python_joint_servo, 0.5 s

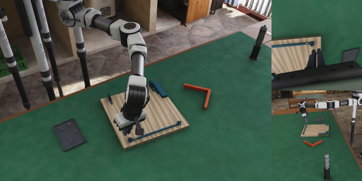R joints 4 92 94 60 76 94 -35, 737 -362 73, -21 4 -98, -48 -87 7, 6. Torso joints 577. Base. Camera 1080 -940 896, -34 66 -67, 89 46 0
arm.servo_j([0.073, 1.606, 1.649, 1.054, 1.331, 1.641, -0.617])
arm.gripper.move(0.006)
torso.move(0.577)
base.move(0.000, 0.000, 0.000)

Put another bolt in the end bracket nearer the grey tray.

arm.servo_j([0.128, 1.583, 1.685, 0.924, 1.354, 1.659, -0.573])
arm.gripper.move(0.007)
